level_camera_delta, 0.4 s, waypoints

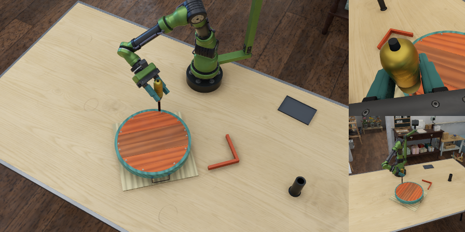R -57 1246 953, 62 50 -60, -70 0 -72, 40. Camera 1468, 0 83 56, 100 1 0

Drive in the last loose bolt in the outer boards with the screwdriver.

R508513502500500500460
